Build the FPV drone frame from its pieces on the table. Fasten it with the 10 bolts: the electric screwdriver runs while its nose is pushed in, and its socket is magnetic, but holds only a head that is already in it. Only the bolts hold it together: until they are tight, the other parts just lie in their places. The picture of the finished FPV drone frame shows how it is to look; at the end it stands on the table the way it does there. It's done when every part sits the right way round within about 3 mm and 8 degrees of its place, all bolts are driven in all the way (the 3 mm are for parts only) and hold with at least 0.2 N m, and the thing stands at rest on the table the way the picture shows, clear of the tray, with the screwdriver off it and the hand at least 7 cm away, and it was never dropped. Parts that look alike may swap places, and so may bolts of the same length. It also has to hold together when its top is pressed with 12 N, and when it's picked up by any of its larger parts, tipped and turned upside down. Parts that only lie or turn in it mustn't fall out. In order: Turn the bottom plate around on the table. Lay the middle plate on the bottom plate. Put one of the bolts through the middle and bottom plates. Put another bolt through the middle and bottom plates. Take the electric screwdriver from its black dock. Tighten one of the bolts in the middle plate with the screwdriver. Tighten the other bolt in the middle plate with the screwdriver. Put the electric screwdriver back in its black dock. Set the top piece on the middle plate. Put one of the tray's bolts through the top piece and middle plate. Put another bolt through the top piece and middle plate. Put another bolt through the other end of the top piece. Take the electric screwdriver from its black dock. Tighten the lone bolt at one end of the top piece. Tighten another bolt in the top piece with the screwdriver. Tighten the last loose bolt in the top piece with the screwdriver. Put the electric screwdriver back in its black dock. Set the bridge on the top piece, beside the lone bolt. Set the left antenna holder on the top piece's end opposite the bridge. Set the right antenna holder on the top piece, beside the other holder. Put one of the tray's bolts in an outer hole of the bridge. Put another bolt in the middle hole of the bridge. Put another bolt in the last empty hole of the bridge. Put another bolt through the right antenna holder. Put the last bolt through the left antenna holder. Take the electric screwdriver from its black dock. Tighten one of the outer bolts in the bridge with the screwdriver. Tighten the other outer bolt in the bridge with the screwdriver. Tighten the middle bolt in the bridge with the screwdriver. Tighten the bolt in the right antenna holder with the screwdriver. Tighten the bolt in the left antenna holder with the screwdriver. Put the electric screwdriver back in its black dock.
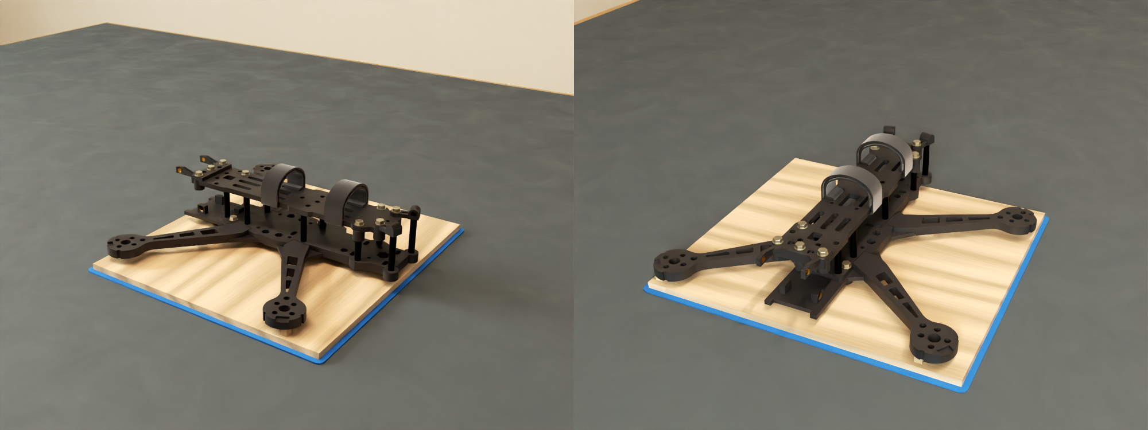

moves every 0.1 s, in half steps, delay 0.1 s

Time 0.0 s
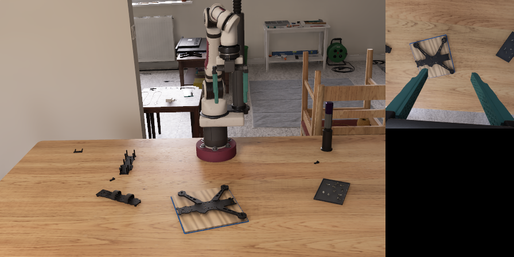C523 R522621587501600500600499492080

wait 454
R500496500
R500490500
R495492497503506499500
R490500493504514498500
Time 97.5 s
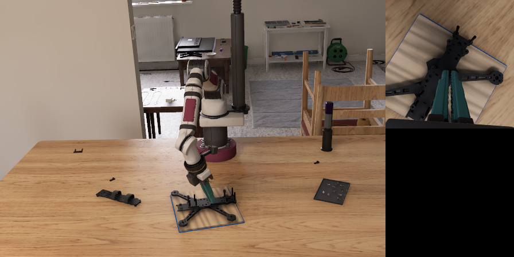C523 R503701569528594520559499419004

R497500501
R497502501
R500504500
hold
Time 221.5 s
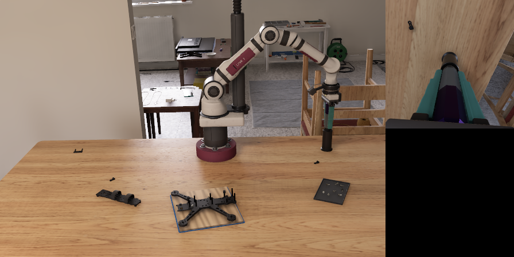C523 R626683673500600500489500599028

R500474500
R500460500
R502446501
R503438499
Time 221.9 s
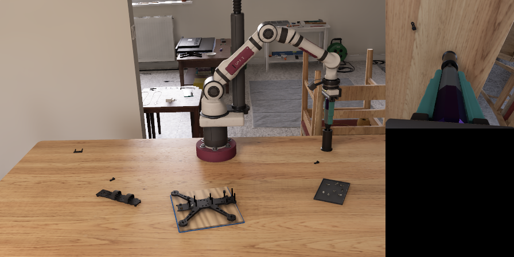C523 R626675673500600500489500599028

R499434497
R498434492501502503500
R497444476499506502500
R495458458500510500500
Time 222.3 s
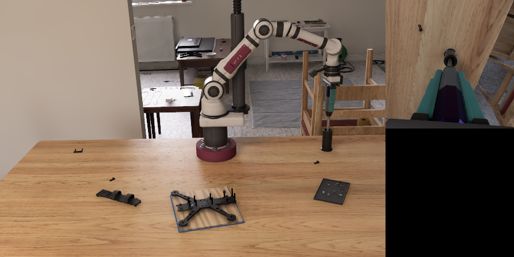C523 R626662671499600500490500600028

R487476438500516500500
R482488420499522502500
R477498409499526502500
R472502402499528502500
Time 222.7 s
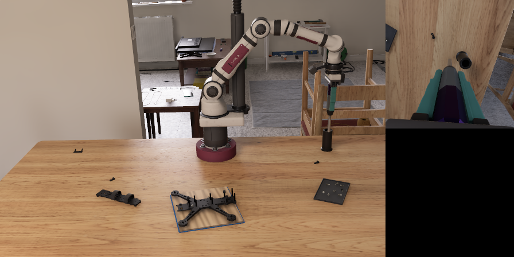C523 R622659655499600501505499600028

R465502402499528502500
R460502405499528502500
R455504407497528501500
R450506406497528501500
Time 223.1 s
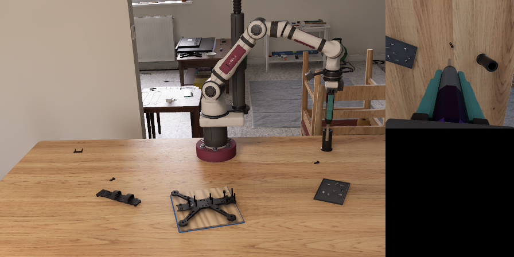C523 R614659635499600501526499597028

R446504408499528502500
R443502409499530502500
R437504414497530501500
R434504419497528501500
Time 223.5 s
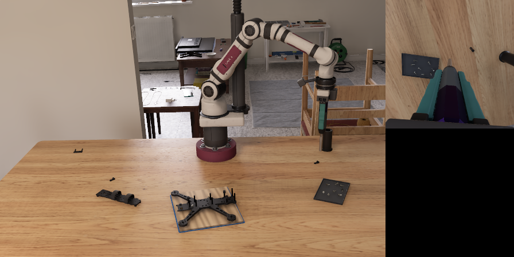C523 R604660618499600501543499590028

R429502423499528502500
R427502426499530502500
R423504428499530502500
R419504433499530502500
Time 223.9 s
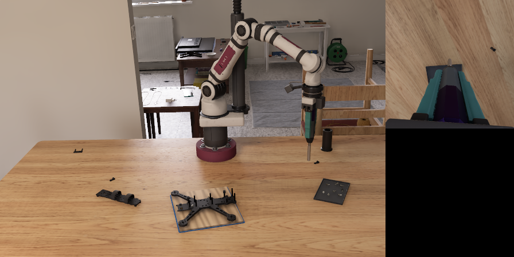C523 R586661600500600501563499578028

R416504438499530502500
R412504441499530502500
R409504446499530502500
R407504452499530502500
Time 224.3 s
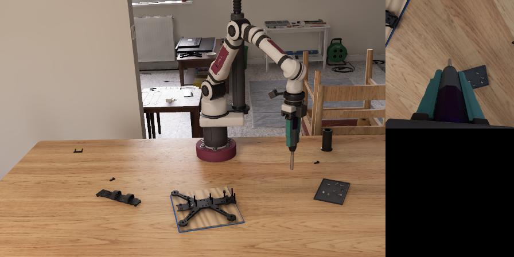C523 R568662588500600502579499562028

R404504457499530502500
R400504462499532502500
R398504469501532503500
R397502474499532504500
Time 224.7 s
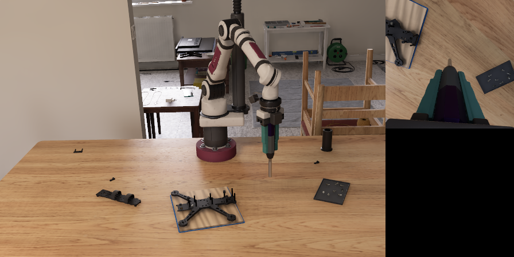C523 R550663581501600501589498545028

R395502480498532503500
R396504485499532502500
R396504490501532503500
R395504494501532503500
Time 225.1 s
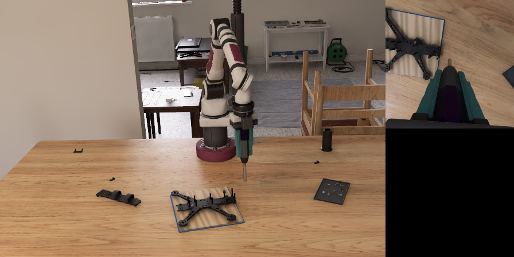C523 R526664577501600501598499520028

R395504502499530502500
R402506506499530502500
R417510509501526503500
R434518508501520503500
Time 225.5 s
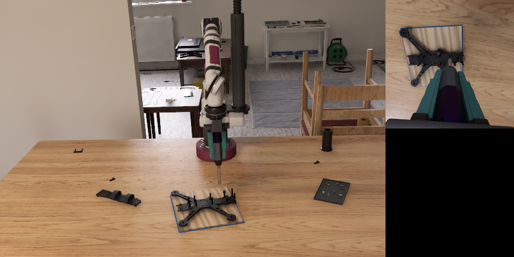C523 R505666578501600501600499499028

R457528507501514503500
R477534506
R491534503499504502500
R497530501
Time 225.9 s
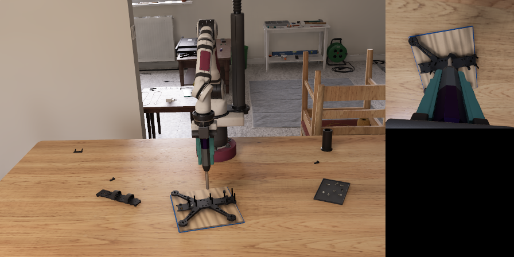C523 R499672579500600501600500493028

R500520500
R500510500
R500504500
hold
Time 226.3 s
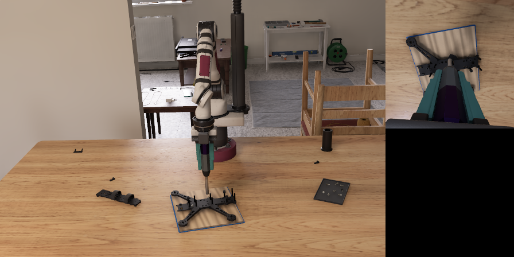C523 R499676579500600500600500492028

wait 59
R502504497
R506510492
R504510493
R502504497
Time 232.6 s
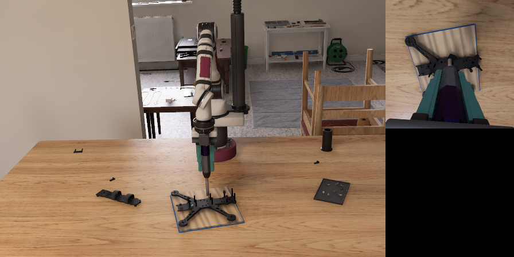C523 R500677578500600501600500492028

R502502501
R500502500
R498502499
R499502497
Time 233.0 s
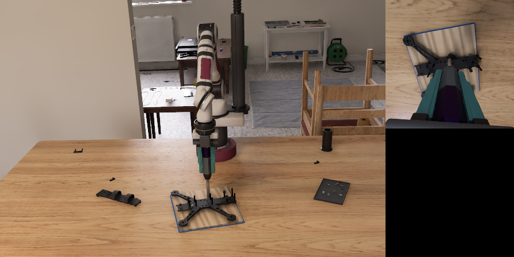C523 R500678578500600501600500492028

R498502496
hold
hold
hold
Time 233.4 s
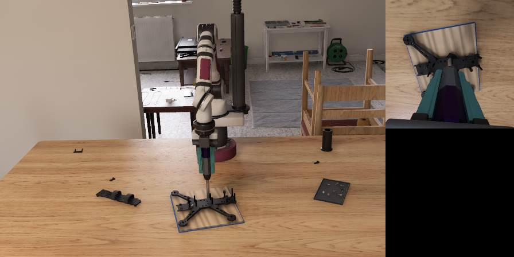C523 R500678577500600501600500492028

R499500497
R498496499
R498494503
R496492509
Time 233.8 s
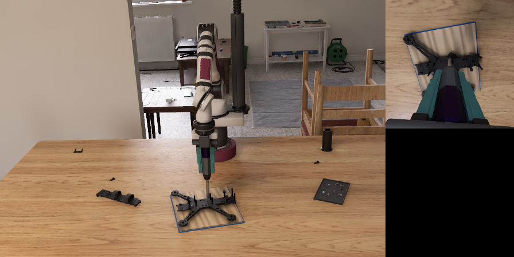C523 R499677577500600500600500492028

R496494509
R498496503
hold
hold
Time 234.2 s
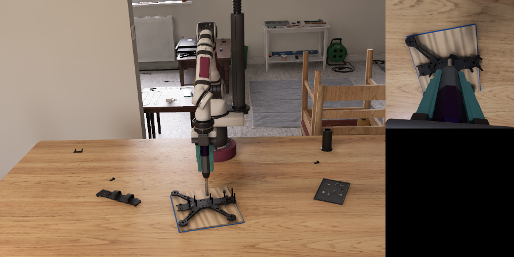C523 R499677578500600500600500492028

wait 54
R506500506
R513500516
R513500516498500499500
hold
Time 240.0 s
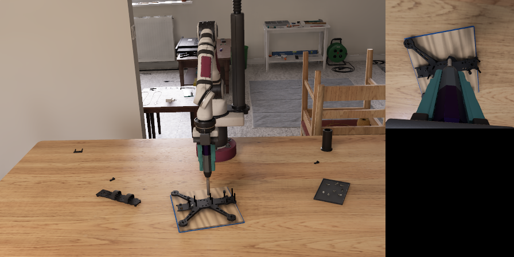C523 R501677581500600500600500492028

R502502501
R500506500
R498506499
R498502496
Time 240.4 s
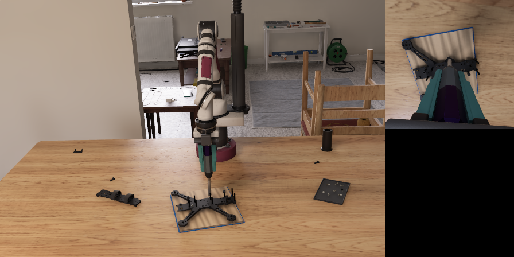C523 R501678581500600500600500492028

R499498494
R499498494
R498498496
hold
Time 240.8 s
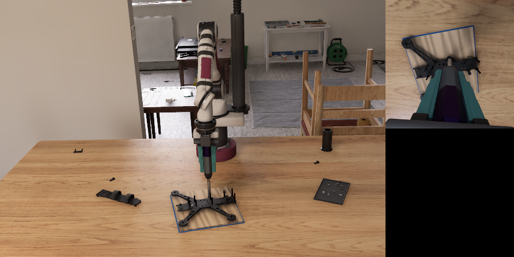C523 R501678580500600500600500492028

R500498500
R502496504
R503494507
R503490507
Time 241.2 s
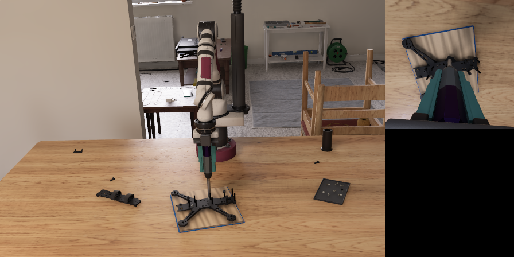C523 R501678580500600500600500492028

R495490497
R487494487
R487498487
hold
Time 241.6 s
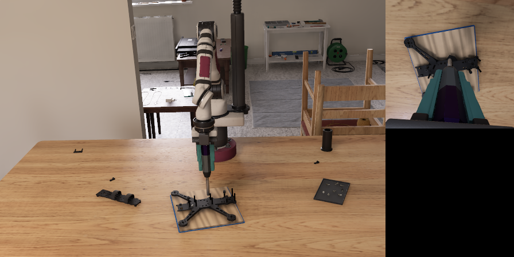C523 R499677579501600500600499492028

hold
R500498500
hold
hold
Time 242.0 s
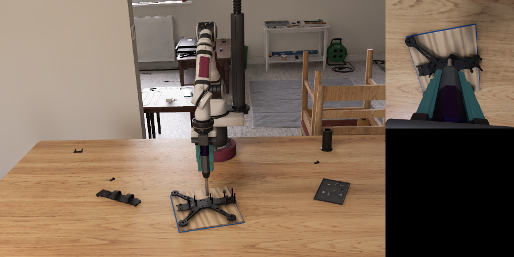C523 R499677579500600500600500492028

hold
hold
hold
hold
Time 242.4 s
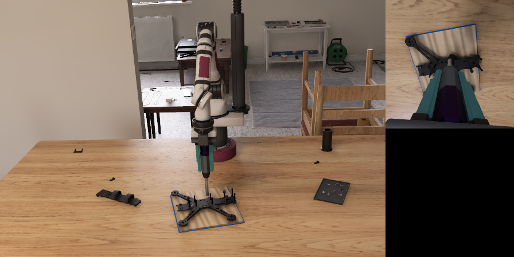C523 R499677579500600500600500492028

hold
hold
hold
hold
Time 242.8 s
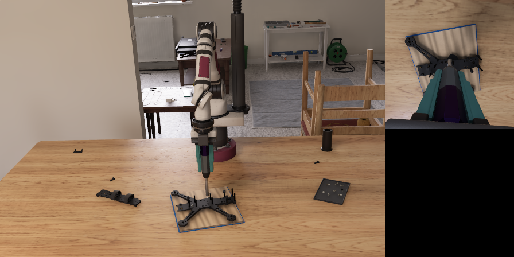C523 R499677579500600500600500492028

hold
hold
hold
hold
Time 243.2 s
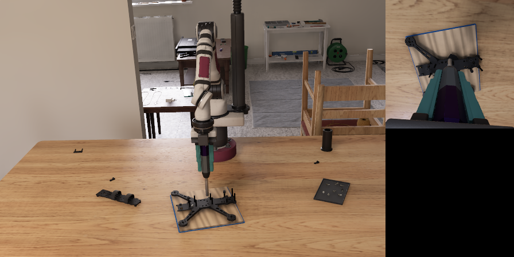C523 R499677579500600500600500492028

hold
hold
hold
hold
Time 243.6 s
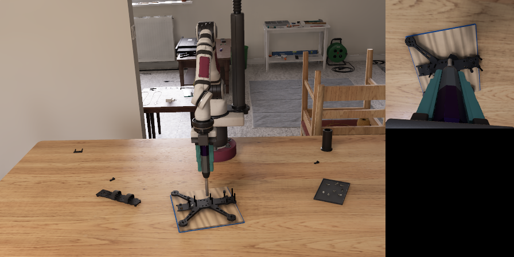C523 R499677579500600500600500492028

hold
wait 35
R504500501
R506502499
R505502496
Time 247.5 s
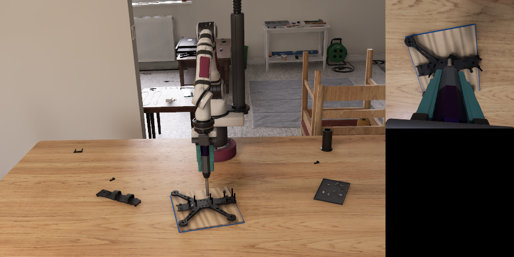C523 R499677579500600500600500492028

R504500498
R503502499
R500502500
hold
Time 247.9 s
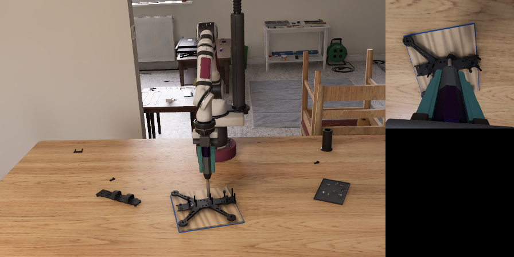C523 R500678578500600500600500492028

R498500499
R498500496
hold
R498502499
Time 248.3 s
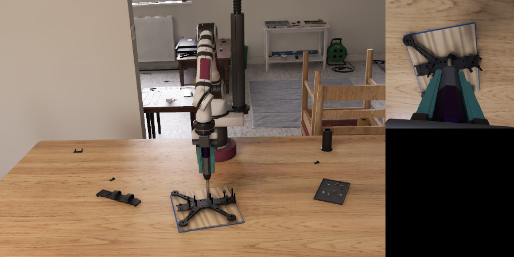C523 R500678578500600500600500492028

R500504500
R500506500
R500506500
hold
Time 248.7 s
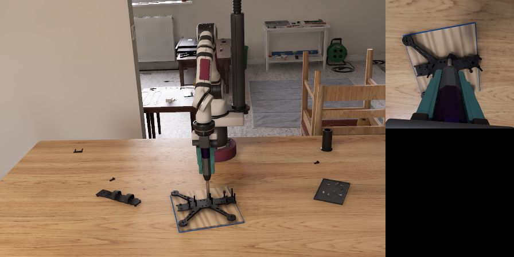C523 R500679578501600500600499492028

R500504500
R500506500
hold
R500506500
hold
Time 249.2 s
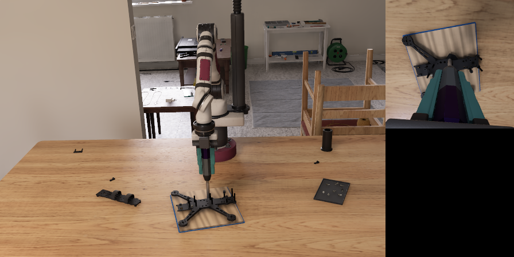C523 R500679578501600500600499492028

hold
hold
R500506500
hold
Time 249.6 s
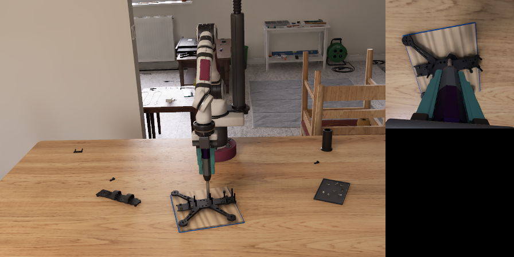C523 R500679578501600500600499492028

hold
hold
hold
hold
